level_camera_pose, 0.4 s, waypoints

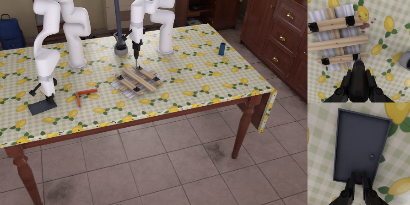R -592 1168 1382, -4 100 -4, -70 0 71, 16. L -87 1001 1723, -3 100 -3, -57 1 82, 31. Camera 1961, 2 65 76, 100 -3 0
R352792596496600496430500571016 L478750681497600497443501582031

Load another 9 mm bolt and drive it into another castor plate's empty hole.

R352789596494600498440498580024 L478752681497600497443501582000
